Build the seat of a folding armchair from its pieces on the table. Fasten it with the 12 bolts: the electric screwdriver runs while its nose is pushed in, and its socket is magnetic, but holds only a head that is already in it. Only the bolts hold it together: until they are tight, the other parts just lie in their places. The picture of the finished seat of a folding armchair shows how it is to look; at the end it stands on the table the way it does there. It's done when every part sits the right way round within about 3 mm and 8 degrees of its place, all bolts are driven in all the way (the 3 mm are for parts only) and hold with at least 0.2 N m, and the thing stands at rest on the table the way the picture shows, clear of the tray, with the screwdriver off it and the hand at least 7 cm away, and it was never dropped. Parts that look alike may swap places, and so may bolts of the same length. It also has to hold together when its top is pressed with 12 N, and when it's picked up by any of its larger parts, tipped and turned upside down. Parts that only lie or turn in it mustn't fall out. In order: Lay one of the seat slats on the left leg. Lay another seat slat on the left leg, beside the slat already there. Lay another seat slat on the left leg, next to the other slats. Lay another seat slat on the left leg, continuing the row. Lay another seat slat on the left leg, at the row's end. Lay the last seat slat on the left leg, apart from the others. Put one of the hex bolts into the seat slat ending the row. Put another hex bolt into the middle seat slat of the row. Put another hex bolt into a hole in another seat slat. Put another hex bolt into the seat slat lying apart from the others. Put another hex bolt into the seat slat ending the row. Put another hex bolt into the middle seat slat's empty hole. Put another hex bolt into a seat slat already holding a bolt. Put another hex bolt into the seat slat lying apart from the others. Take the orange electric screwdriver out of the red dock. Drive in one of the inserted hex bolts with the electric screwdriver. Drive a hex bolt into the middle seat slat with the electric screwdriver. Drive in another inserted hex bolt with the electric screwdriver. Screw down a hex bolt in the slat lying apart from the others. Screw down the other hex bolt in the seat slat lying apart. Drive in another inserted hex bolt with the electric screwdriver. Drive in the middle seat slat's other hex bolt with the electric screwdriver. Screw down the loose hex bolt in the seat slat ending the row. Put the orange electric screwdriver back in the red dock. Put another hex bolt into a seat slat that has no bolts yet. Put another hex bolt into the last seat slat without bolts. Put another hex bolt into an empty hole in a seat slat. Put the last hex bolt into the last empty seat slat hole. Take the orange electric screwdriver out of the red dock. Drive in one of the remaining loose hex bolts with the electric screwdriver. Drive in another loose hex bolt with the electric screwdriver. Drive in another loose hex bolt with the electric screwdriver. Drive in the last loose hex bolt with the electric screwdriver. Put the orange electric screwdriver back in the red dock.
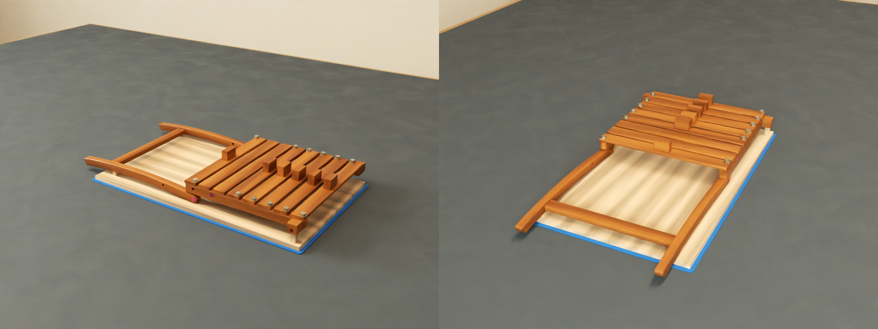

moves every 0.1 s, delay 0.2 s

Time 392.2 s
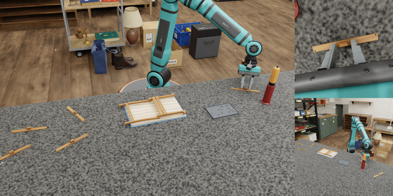C536 R645713562494597475402499521032

R498499500
hold
hold
hold
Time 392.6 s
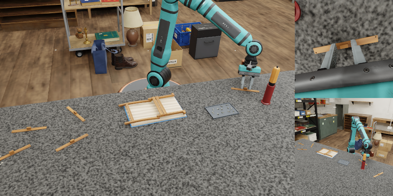C536 R645713562494597475402499521032

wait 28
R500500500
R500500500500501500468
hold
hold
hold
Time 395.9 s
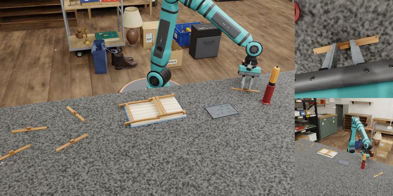C536 R645713561494597475402499522017

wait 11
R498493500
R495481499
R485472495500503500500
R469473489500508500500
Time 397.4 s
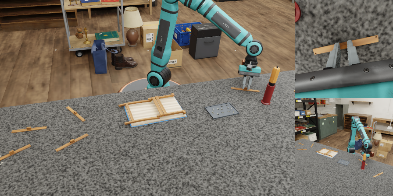C536 R645711561494597475402499521016

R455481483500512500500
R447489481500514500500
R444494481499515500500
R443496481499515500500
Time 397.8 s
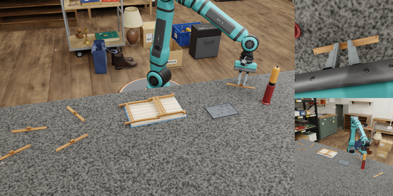C536 R633703557491597476405499532017

R442496480500515501500
R442495480500515501500
R442495480500515501500
R443495481499515500500
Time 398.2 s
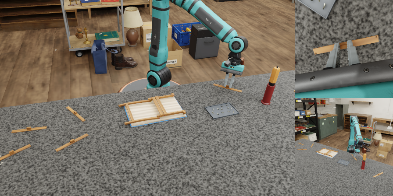C536 R610702549487597479414499551016

R443496481500515500500
R443496481500515501500
R443497481500515501500
R444497481499514501500
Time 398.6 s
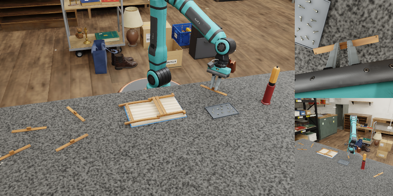C536 R591701542484597481424500565016

R444497482499514501500
R443496482499515501500
R442496482500515501500
R442496481500515501500
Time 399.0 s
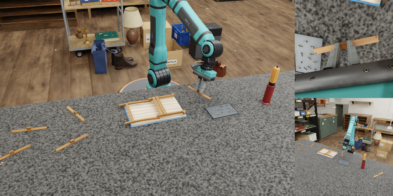C536 R570700535480597485438500578016

R443496480500515501500
R444496480500515501500
R444497480500515501500
R444498481499514501500
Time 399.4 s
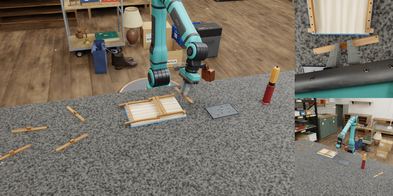C536 R546698527478597490456499590016

R451503484499512501500
R466513489500508501500
R482517494500505501500
R494513498
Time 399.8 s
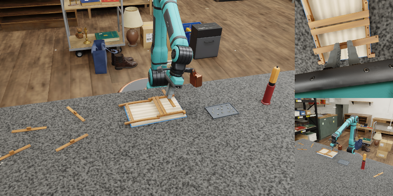C536 R528700521476597493471500596016

hold
hold
hold
hold
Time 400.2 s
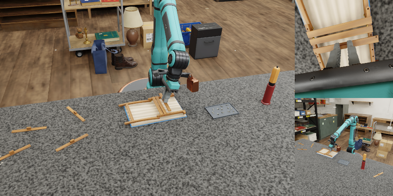C536 R526703521475597494473499596016

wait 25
R499500499
R498502495
R497504493499500501500
R498505496
R500504500
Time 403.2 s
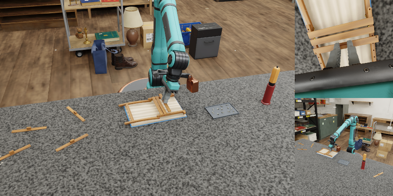C536 R526704519475597494473499596016

R501503501
R501502501
R500501501
hold
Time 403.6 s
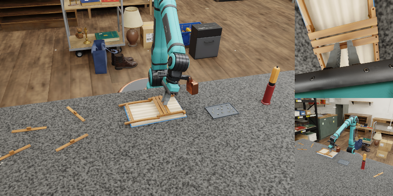C536 R526706518475596493473500596016

R499500501
R499500501500500500514
R499500501500500500510
hold
hold
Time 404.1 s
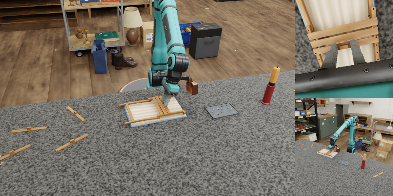C536 R526706519475597493473500596026

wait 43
R499496501
R496485499500501500500
R489475495500503500504
R474476486500508500500
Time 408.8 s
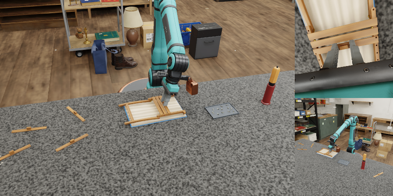C536 R525706519475597493473500596026

R459485478500513500500
R450495473500516500497
R448499472500517500500
R447500471500517501500
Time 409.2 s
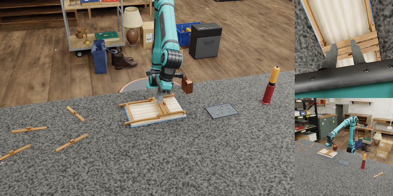C536 R512699511475597497487500599030

R445500470500516501500
R445499470500516501500
R446498471500517501500
R447498472500517501500
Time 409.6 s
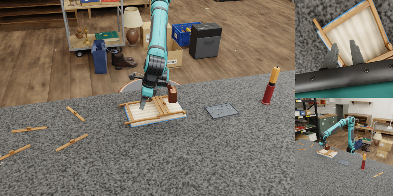C536 R492699500475597503509499600027

R447499472499517501505
R447500472499516501500
R448500471500516501500
R448501471500516501500
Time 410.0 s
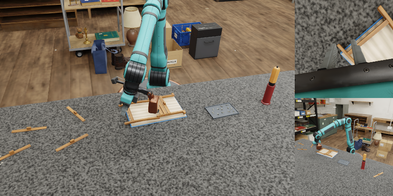C536 R472699489476597508530499595032

R448501471500516501500
R447501471500516501500
R447500470499516501503
R448500470499517501500
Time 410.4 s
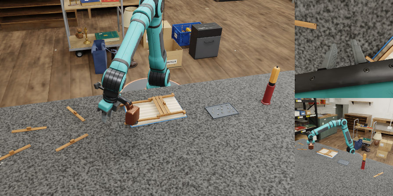C536 R452700478478597514550499587032

R448500471500517500496
R448501471500516500500
R450505474500515501500
R463512482500511501500
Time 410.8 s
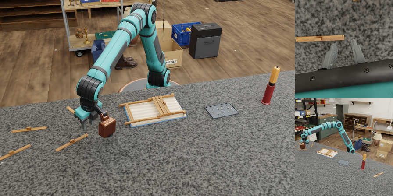C536 R435700468481597518566499575032

R478517490500507501500
R491513496
hold
hold
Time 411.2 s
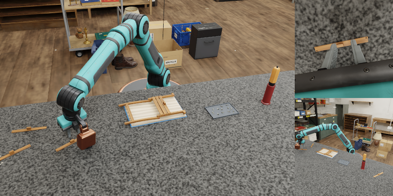C536 R422706461483596521576499566032

hold
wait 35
R499501500
R498506497
R497511495500501500500
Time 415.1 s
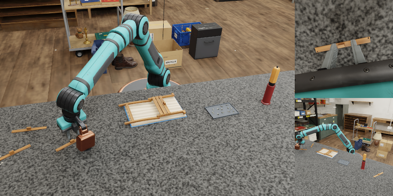C536 R421706461483596520576500566032

R497514495
R498512498
R499508500
R500503501
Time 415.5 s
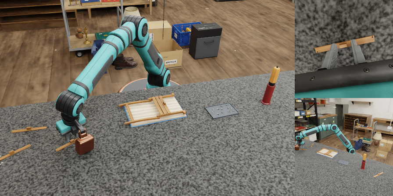C536 R420710459483596521576499565032

R501501501
hold
hold
R500498501499500500468
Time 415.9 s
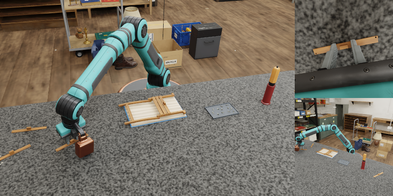C536 R420713459483596521576499565032

hold
hold
hold
hold
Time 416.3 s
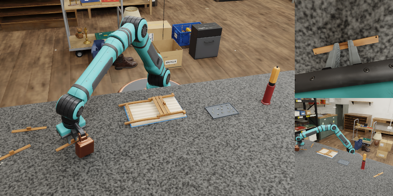C536 R420713459483597520576500565016

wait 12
R501496502
R502485503500501500500
R506473505500503500500
R521468513500511500500
R538473523500519500500
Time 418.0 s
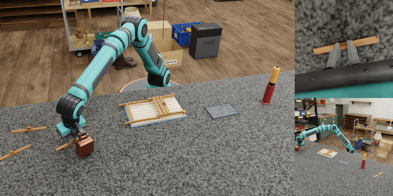C536 R421710459483596520577500564016

R549480530500524500500
R552484531500526499500
R552487531500527499500
R552488531500528499500
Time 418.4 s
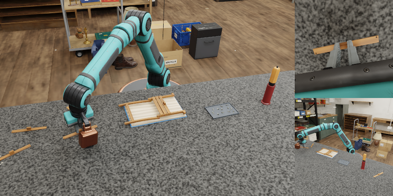C536 R435701467488596523590501544016

R553487531500527499500
R553487531500527499500
R553487531500527499500
R553488531500527500500
